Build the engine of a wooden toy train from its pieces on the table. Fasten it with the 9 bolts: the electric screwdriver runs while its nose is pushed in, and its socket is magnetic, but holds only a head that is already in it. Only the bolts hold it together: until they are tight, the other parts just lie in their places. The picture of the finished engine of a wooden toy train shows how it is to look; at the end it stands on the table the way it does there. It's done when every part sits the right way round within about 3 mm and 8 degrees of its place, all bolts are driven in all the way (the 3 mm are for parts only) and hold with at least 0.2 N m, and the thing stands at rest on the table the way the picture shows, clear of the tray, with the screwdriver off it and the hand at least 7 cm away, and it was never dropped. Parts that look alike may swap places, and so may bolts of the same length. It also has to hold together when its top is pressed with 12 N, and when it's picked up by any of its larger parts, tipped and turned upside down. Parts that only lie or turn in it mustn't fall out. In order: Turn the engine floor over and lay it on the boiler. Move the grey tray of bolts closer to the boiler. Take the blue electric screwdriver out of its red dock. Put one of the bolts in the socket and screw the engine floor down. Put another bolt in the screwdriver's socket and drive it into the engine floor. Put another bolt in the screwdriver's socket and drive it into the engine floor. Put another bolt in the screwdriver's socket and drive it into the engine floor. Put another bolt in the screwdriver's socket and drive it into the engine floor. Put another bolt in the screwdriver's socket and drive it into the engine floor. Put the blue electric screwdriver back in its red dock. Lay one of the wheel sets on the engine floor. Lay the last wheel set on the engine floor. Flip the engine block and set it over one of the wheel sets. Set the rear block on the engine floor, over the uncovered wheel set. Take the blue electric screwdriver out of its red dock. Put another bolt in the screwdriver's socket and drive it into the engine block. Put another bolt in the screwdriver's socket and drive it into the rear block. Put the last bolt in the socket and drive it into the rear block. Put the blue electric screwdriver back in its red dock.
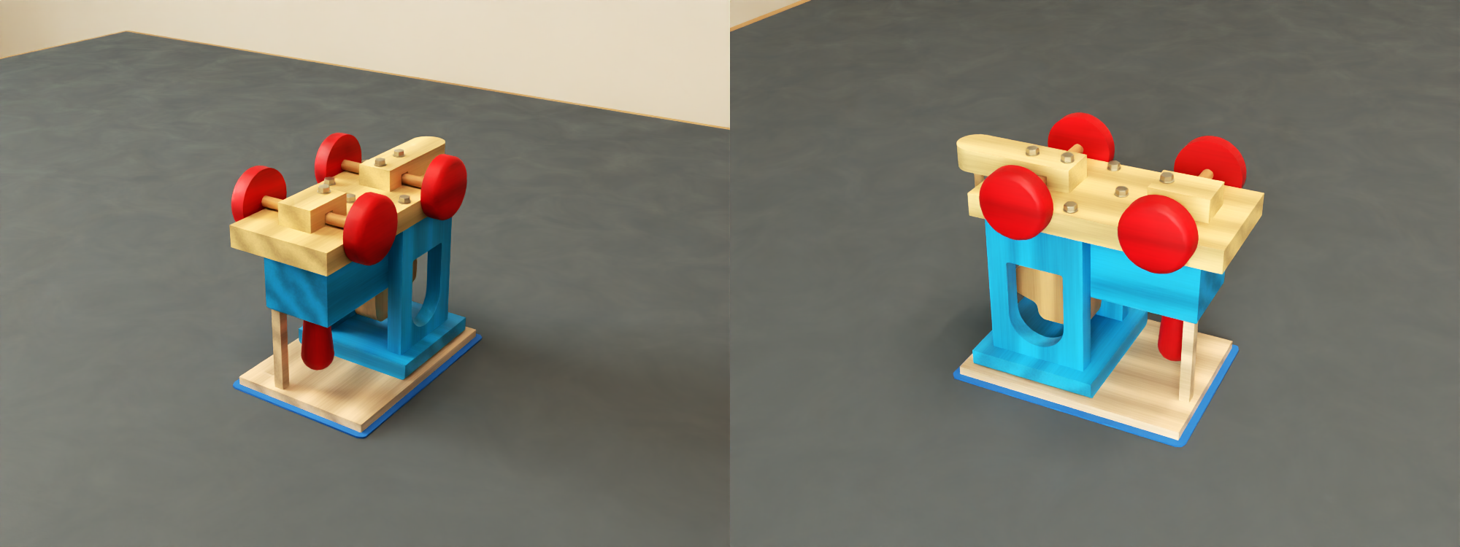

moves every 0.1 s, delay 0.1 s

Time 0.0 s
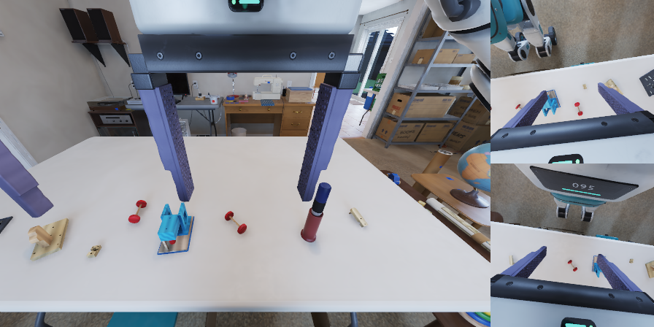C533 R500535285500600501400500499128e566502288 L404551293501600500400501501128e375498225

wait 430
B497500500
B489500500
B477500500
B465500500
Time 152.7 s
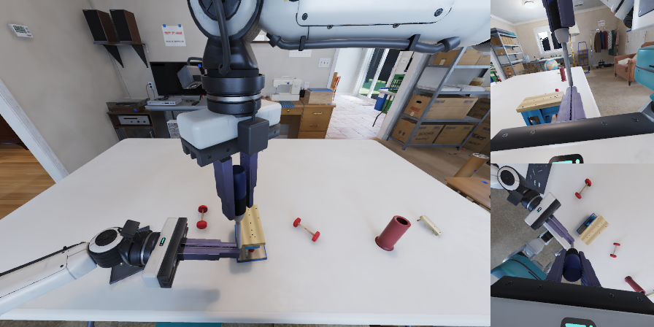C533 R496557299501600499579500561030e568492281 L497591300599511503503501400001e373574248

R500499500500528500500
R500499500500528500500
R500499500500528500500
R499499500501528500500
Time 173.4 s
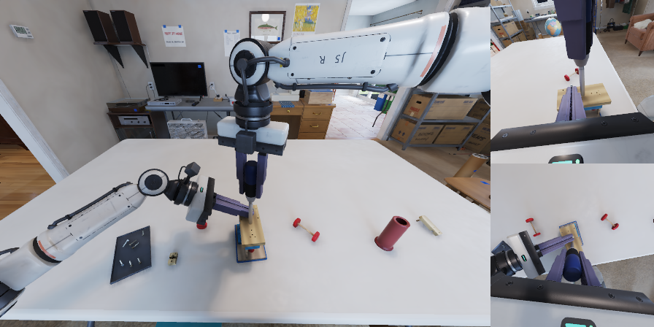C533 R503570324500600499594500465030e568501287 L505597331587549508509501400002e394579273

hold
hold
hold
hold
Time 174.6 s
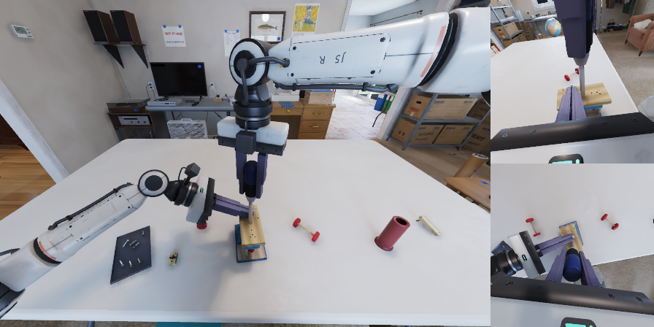C533 R503570324500600500594500465030e568501287 L505597331587549508509501400002e394579273

R501503500
R500499500
R500493500 L499502501
R500486500 L499501501
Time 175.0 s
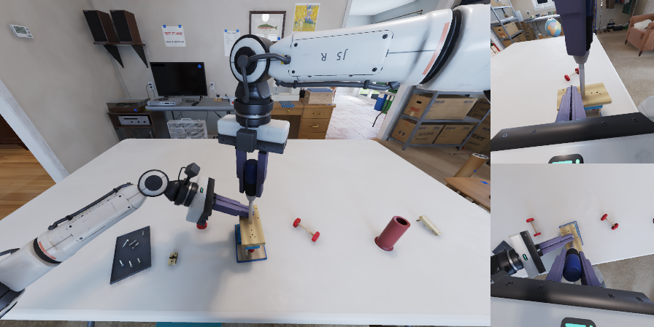C533 R503568324500600499594500465030e568500287 L505597330587549508509501400002e394579273

R500476499 L499498500
R500472498 L498492499
R499473495 L494488498500500498500
R496478488 L489488495501501494500
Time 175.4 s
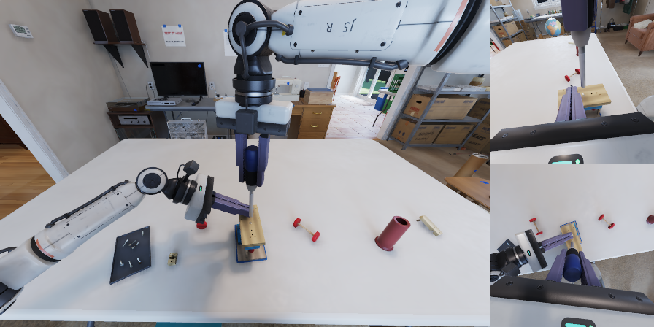C533 R503557323500600499594500465030e567497284 L503594330587549509510500400002e393578273

R494486481 L488491488501502491500
R492494474 L490495480500502490500
R492499470 L494498472500502489500
R492500469 L497500468501502489500
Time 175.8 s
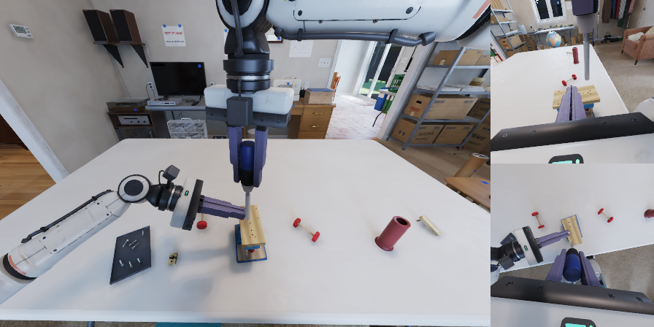C533 R500554312500600500594500465030e568493281 L499591322593536507507500400002e387582263

R491499471 L498501466501502489500
R492498474 L498502466500502489500
R493498479 L497502468500502489500
R496498488 L497502470500502490500
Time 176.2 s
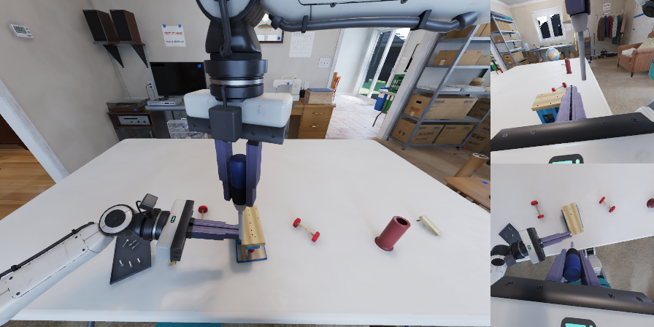C533 R496554301500600499594500465030e568490279 L498591307598520505505500400002e382588248

R499499495 L498502475500502492500
R500500499 L499501484500501494500
L499500491500501497500
L500500496e498499499
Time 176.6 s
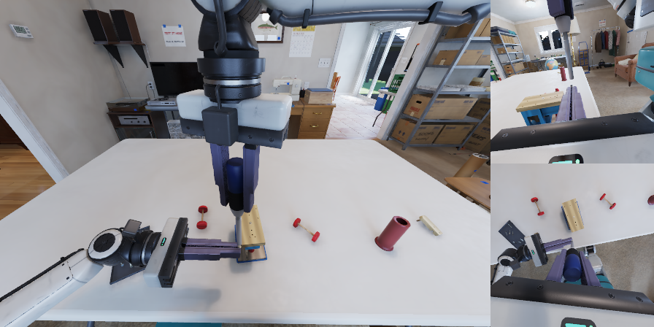C533 R496554300500600499594500465030e568490278 L497592300599511504504500400002e381590240

hold
hold
hold
hold
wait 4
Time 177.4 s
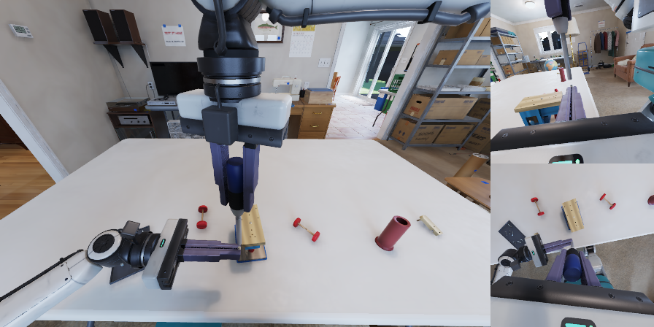C533 R496553300500600499594500465030e568489278 L497592299599511503503500400002e380589241

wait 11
R500500499
R499503499
R499505499
R500507499
R501506500501498500500
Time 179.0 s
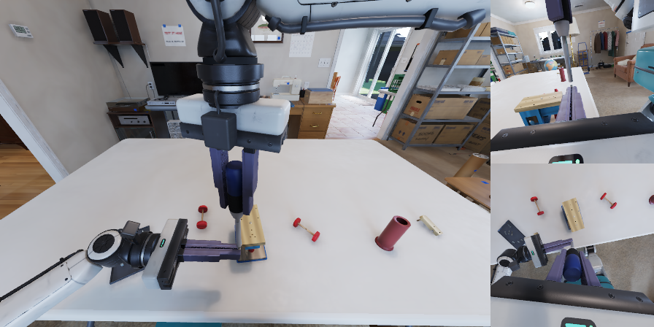C533 R496556299500600499594500465030e568490279 L497592299599511503503500400002e380589241

R501504500501493500500
R500503500500486500500
R500501499500479500500
R500500499500474500500e502505504
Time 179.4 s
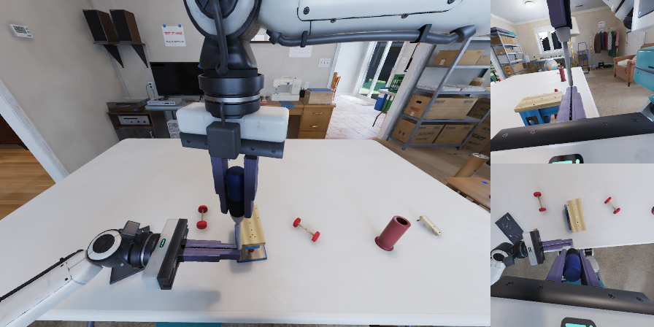C533 R496557299500600500599500485030e569492280 L497592299599511503503500400002e380589241

R500500499500472500500 L500499500
R501500499499472500500
R501500500499472500500
R501500501499472500500
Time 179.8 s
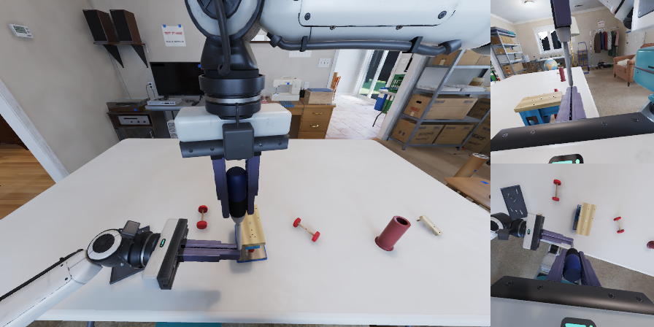C533 R496557299500600500596500528030e570495283 L497592299599511503503500400002e380589241

R501500501499472500500
R500499501500473500500
R500499500500475500500
R500499499500482500500
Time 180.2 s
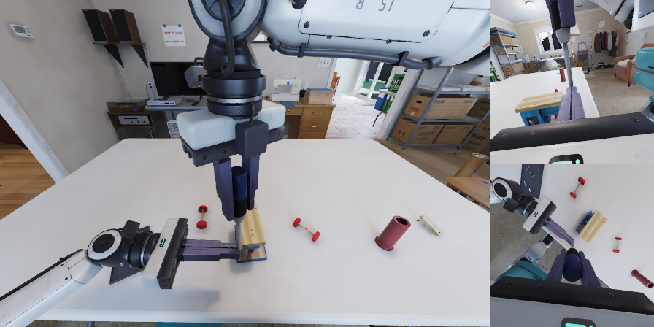C533 R496558299500600499575500566030e570499286 L497591299599511503503500400001e380589241

R500499499500500500500
R500499499500517500500
R500499499500526500500
R500499499500528500500e500489492
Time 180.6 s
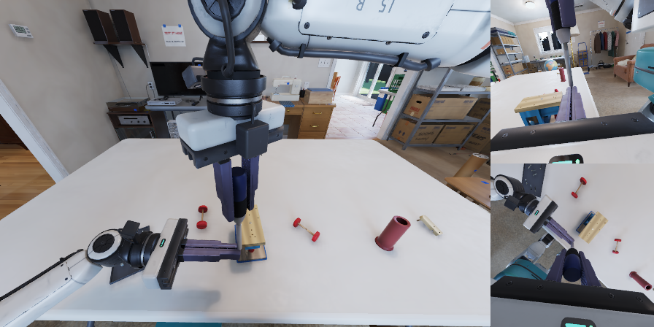C533 R496558299500600500587500550030e570498285 L497591299599511503503500400002e381590241

R500499500499528500500
R500499500499528500500
R499499501500528500500
R499499500500528500500
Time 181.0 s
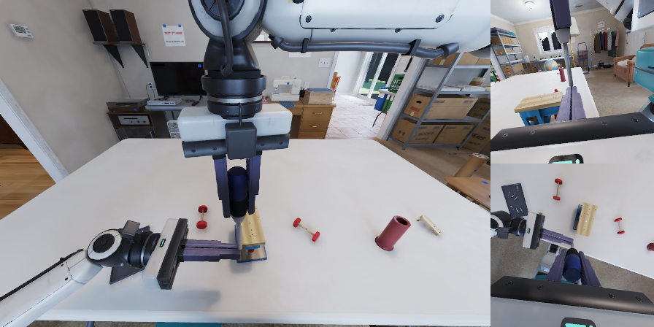C533 R496558299500600499600500509030e570494282 L497591299599511503503500400001e380590241

R499499500500528500500
R499499499500526500500
R499499499500521500500
R499499499500514500500
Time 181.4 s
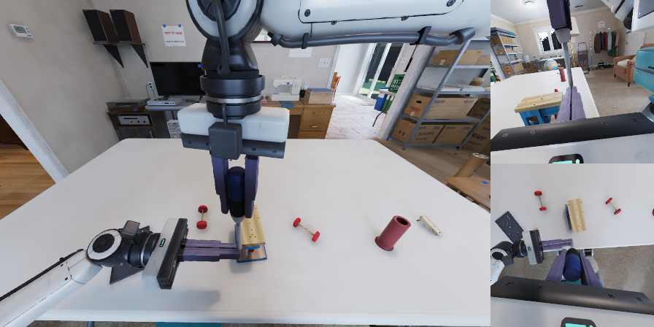C533 R496558299500600500596500471030e568491280 L497591299599511503503500400001e380589241

R500499500500507500500
hold
hold
hold
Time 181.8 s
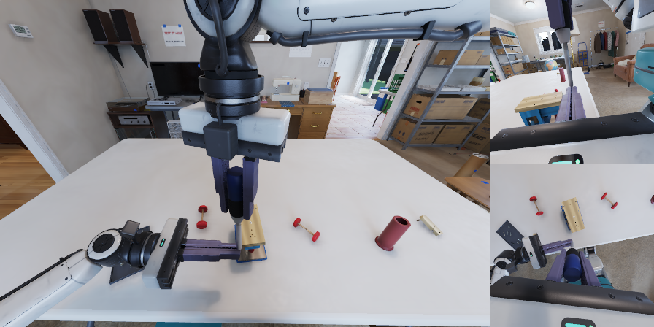C533 R496558299500600500594500465030e568490279 L497591299599511503503500400002e380589241

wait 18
L500501500500500500515
L500501500500500500508
hold
hold
L499499500
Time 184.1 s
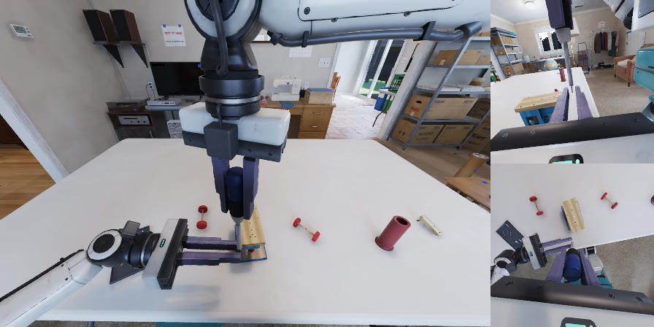C533 R496557299500600500594500465030e568490279 L497592299599511503503500400017e381590241

L497499500
R500498500 L493499500
L486499500501500500500
R500497500 L479501501502500503500
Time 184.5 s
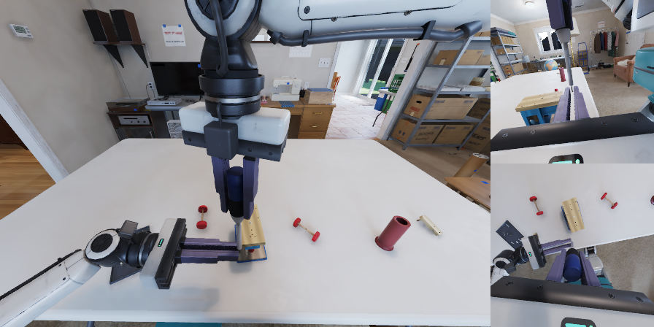C533 R496557299500600500594500465030e568490279 L495591299599511503503500400009e379588239

R500497501 L474503502504501508500
R502497506 L470508503507502514500
R504498513 L466513506510504521500
R507499522 L462517508513506526500
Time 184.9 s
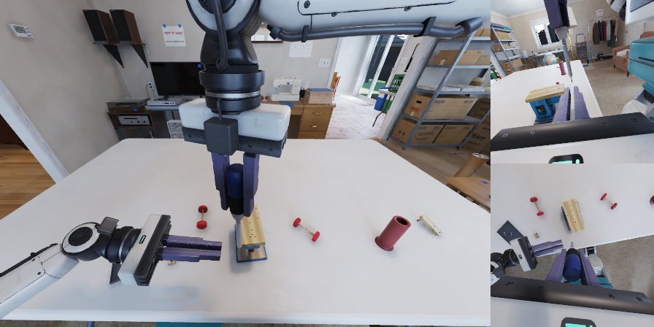C533 R496556301500600500594500465030e568491280 L483594301596526503500509400009e372578239

R509500530 L459519509513507529500
R510501534 L457519509513508529500
R510501535 L456518509512510529500
R511500535 L456518509510511530500
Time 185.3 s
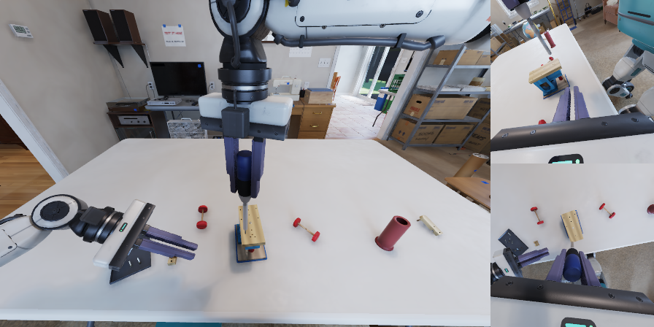C533 R501557316500600499594500465030e568495283 L462603305573568502478526406009e369567243

R512501535 L456517509509512530500
R512502534 L456515510508514530500
R510503532 L455515510506515530500
R508504527 L455515509505515529500
